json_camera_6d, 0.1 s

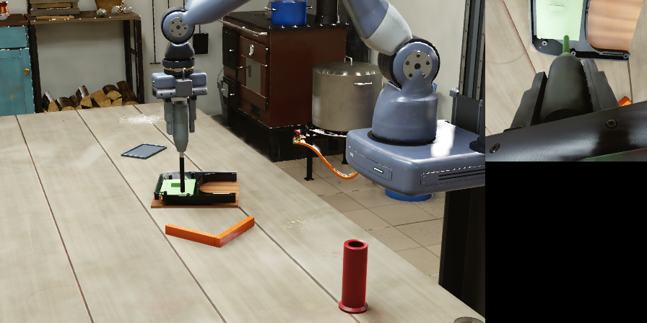R -136 -74 1659, 0 95 30, 94 -11 33, 37. Base. Camera 604, -1 -95 -30
{"arm": {"position": [-0.136, -0.074, 1.659], "rotation": [-0.353, -0.284, 0.892, 0.936, -0.112, 0.335], "gripper": 0.037}, "base": [0.000, 0.000, 0.000]}

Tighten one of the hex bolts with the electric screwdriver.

{"arm": {"position": [-0.136, -0.071, 1.659], "rotation": [-0.352, -0.279, 0.893, 0.936, -0.105, 0.336], "gripper": 0.027}, "base": [0.000, 0.000, 0.000]}
